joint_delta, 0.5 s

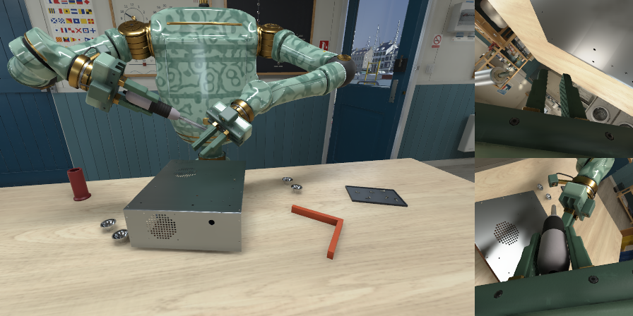R joints 58 56 -55 104 -78 80 30, 427 -145 303, -15 86 -49, 41 50 76, 31. L joints 72 34 -95 110 36 -31 86, 475 -35 202, 43 -75 -51, 57 66 -49, 18. Torso joints 364. Base. Camera 978 -21 364, -93 13 -35, 15 99 -1

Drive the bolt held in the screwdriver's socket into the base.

R635472425515340586606469 B500500500
